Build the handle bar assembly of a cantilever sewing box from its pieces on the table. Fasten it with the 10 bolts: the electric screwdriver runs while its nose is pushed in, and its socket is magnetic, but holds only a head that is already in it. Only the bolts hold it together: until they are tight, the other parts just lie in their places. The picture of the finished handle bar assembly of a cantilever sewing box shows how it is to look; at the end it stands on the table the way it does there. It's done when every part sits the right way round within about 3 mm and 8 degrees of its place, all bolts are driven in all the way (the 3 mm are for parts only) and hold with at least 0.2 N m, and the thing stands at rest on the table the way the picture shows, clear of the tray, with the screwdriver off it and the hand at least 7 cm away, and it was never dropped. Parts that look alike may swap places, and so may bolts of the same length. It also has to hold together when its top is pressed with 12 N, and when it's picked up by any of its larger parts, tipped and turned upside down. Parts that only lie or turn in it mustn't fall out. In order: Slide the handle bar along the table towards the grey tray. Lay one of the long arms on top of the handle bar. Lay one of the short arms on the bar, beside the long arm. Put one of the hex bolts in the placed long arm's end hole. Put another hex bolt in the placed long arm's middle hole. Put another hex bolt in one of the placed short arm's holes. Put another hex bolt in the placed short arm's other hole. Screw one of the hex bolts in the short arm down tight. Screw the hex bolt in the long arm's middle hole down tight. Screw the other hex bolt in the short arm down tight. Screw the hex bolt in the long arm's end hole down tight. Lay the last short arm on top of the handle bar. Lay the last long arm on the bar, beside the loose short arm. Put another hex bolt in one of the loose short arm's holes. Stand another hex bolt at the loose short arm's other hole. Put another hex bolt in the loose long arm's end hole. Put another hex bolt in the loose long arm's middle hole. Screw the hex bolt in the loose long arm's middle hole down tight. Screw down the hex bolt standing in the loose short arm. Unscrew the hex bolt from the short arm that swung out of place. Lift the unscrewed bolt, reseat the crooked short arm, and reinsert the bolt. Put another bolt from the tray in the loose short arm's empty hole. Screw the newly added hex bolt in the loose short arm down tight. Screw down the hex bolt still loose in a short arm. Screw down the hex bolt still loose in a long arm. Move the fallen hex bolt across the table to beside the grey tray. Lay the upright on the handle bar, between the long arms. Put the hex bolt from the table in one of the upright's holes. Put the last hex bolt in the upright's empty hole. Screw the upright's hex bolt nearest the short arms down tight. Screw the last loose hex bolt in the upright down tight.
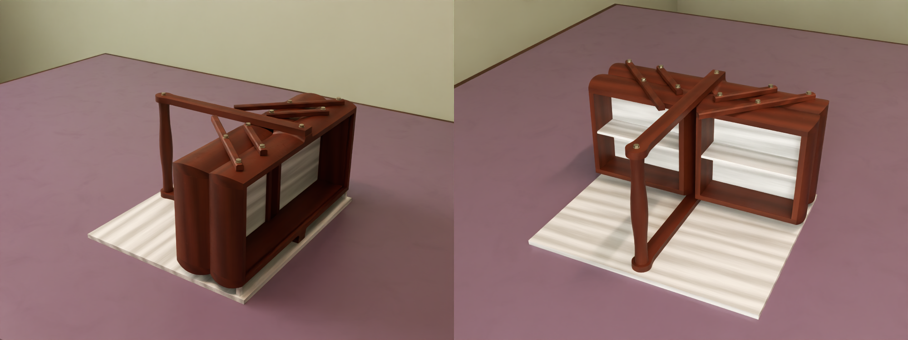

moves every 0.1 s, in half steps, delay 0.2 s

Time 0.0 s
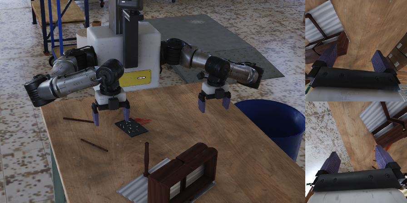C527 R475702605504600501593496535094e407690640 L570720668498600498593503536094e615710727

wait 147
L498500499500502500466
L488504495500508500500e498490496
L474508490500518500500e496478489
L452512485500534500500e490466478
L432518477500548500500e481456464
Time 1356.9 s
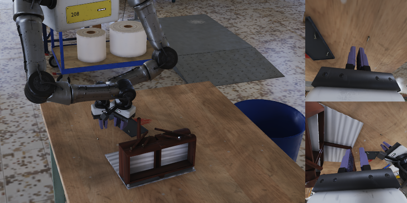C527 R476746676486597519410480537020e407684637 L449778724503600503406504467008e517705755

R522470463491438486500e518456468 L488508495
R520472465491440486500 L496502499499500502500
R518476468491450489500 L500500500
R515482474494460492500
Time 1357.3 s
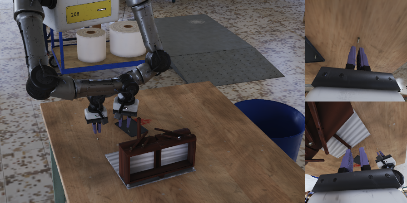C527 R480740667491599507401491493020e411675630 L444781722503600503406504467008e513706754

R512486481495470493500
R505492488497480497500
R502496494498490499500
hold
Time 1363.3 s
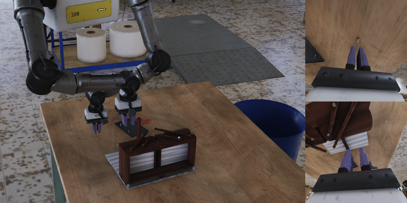C527 R483736660496600499407496463020e412670627 L444781722502600503406503467008e514706754

L498514499517498505500
L499520502525498508500
L500522500519496506500
L500516500509498502500
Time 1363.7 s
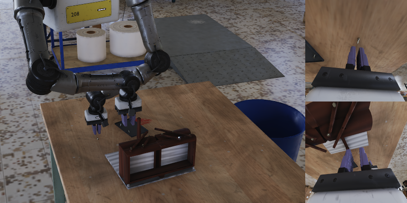C527 R483736660496600499407496463020e412670627 L444784722498599515406504466008e512706751

L499510502503500503500
L500508500
L501506498
L500504500
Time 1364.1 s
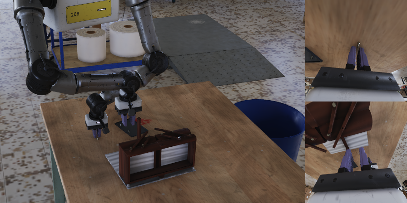C527 R483736660496600499407496463020e412670627 L444787722497598519406503466008e511706751

hold
hold
L500502500500500500497
hold
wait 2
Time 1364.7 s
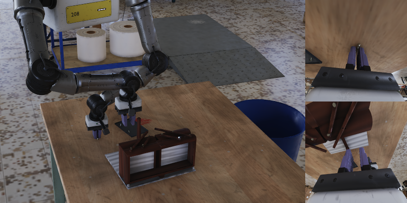C527 R483736660496600499407496463020e412670627 L444787722496598519406503466008e510706751

hold
L500502500501500498497
hold
L502502501500500500500
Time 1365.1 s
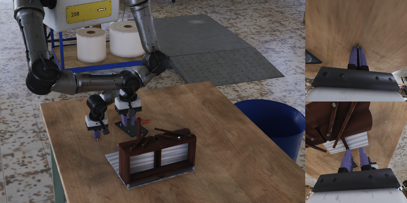C527 R483736660496600499407496463020e412670627 L444787722497598519406504466002e510706750

L502502501500500500506
hold
hold
hold
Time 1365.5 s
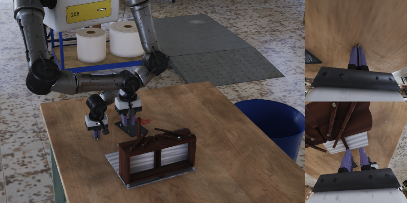C527 R483736660496600499407496463020e412670627 L444787722497598519406504466001e510706750

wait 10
L502500501
R498504506 L500482500
R494510516 L503460497496500499500
R489522530 L512454484484498491500
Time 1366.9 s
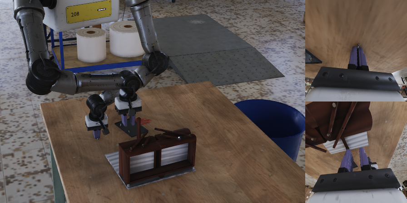C527 R483736660496600499407496463020e412671628 L444787722497598519406504466002e511706750

R486534543 L526460470472498483500
R483540549 L537466458460498476500
R482538548 L545470449451496470500
R487528536 L546472447447496469500
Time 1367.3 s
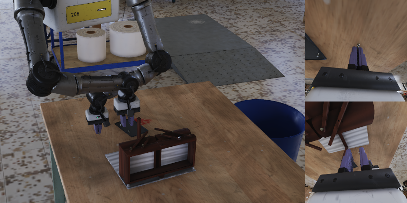C527 R480742668496600499407496463020e412675631 L448778718505600504407506464002e516704751

R490518520 L545470446444498469500
R496508507 L545468446443500471500
L545466446442502475500
R500500500 L543464448441504480500
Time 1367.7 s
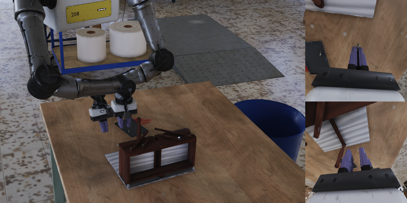C527 R477747674496600499407496463020e411679634 L457772706527590466410511458002e518703751

L543464448441506482500
L543464445439508484500
L546464442439508484500e516488485
L540470445451506489500
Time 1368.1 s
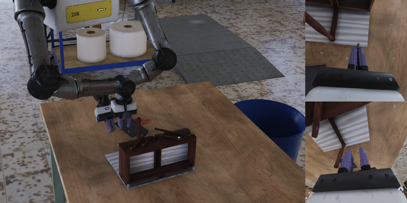C527 R477748675496600499407496463020e411679634 L467765695537562430410506457002e522702751

L532476448467506492500
L523488456483502495500
L517496462
L511500472
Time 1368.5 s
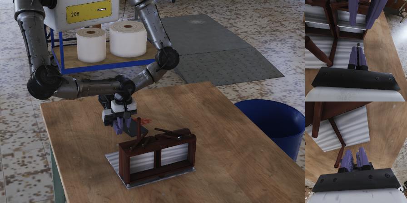C527 R477748674496600499407496463020e411679634 L475759683537533413408500461002e524699747

L507500483
L504500493
hold
hold
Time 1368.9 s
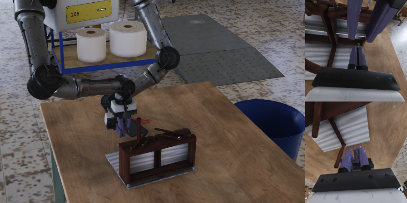C527 R477748674496600499407496463020e411679634 L477759678537532413408499460002e524699745

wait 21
R500502500
R500510500
R498518499
R500522497
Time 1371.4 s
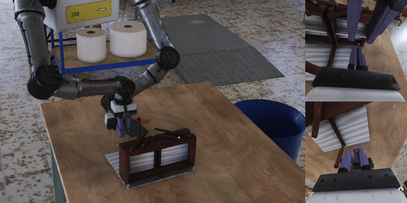C527 R477748674496600499407496463020e411679634 L477759678537532413408499460002e524699745

R501520498
R500514500
R500510500
hold
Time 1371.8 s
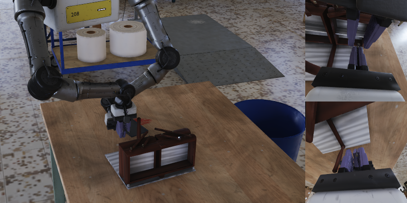C527 R477752674496600499407496463020e411680635 L477759678537532413408499460002e524699745

hold
R500500500500500500480
hold
hold
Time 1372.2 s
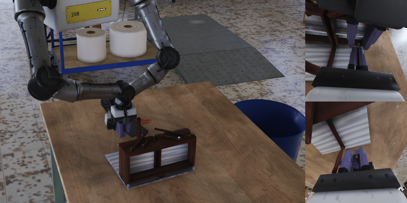C527 R477753674496600499407496463018e411681636 L477759678537532413408499460002e524699745

hold
hold
hold
hold
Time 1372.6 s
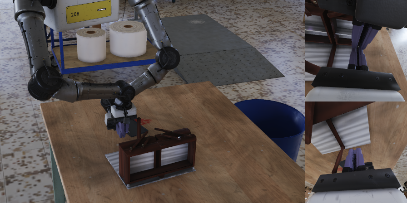C527 R477753674496600499407496463006e411681636 L477759678537532413408499460002e524699745

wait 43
L501500498500500500515
L501500498500500500512
hold
hold
hold
hold
hold
hold
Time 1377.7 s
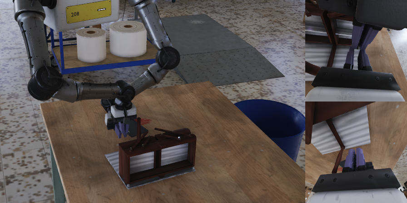C527 R477753674496600499407496463006e411681636 L478759677537532413408499460014e524699745

L497500503
L491500519
L484500539e499504513
L476496564
R500498500 L472488574500502500540
R501490498 L488464553
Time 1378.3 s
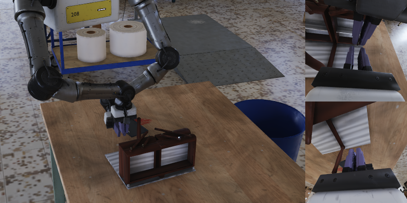C527 R477753674496600499407496463006e411681636 L474759685537532413408499460014e524700749

R505476491 L508436518502500501500
R517446475 L525414490503500500500e552468495
R526426464500498500500 L527406481504502501500
R531434456500490500500 L528408480
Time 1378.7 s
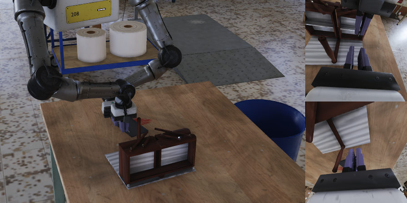C527 R479747672496600499407496463006e412678633 L475747692536534413408500461024e531697752

R535458448500484500500 L527416484502500501500
R540484439500476500500 L522430487502500501500e536468489
R545502433500470500500 L516444488503502500500
R539510441500472500500 L511462488
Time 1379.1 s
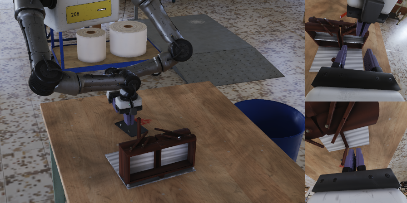C527 R485737662496600499411496455006e416670628 L479730689535536414408499462054e541689751

R530510454498478499500 L505478494
R518508471498486499500 L501490498
R512502484500490500500
R507500492
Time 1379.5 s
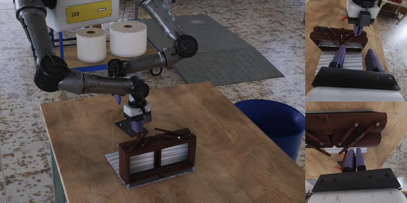C527 R493739650497600498421496439006e420667628 L481723687535537414407500463054e544687750

hold
hold
hold
hold
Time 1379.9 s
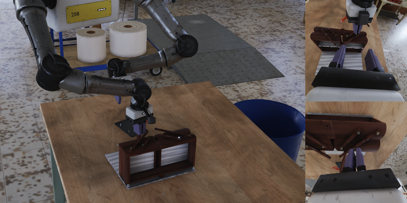C527 R494739649496600498423496437006e421667629 L482723687535537414407500463054e544686750

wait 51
R501506498
R504514495
R507518495
R507520495
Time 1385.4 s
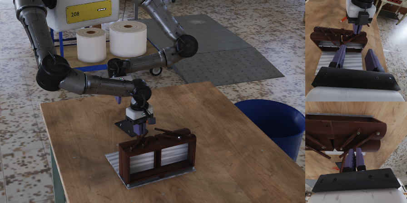C527 R494741648496600498423496437006e421667629 L482723687535537414407500463054e543687750

R505518497
R501514498
R500508500
hold
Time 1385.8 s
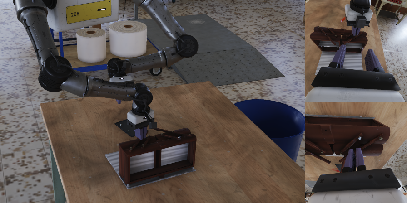C527 R495745648496600498423496437006e422669631 L482723687535537414407500463054e543687750

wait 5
R500502500
R500504500
R500506500
R500506500
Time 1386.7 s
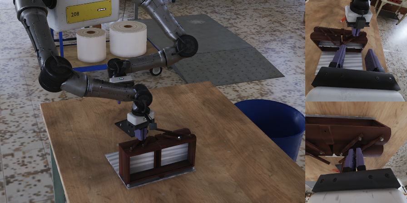C527 R495745648496600498423496437006e422669631 L482723687535537414407500463054e543687750

R500504500
R500502500
hold
hold
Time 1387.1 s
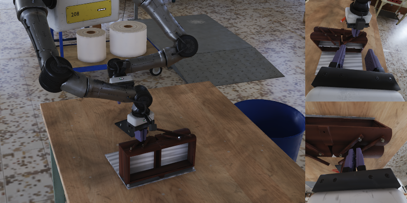C527 R495746648496600498423496437006e422670631 L482723687535537414407500463054e543687750

hold
hold
hold
R500502500
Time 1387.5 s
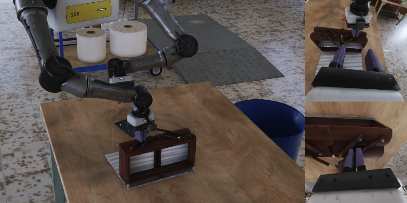C527 R495746648496600498423496437006e422670631 L482723687535537414407500463054e543687750

hold
R500502500
hold
hold
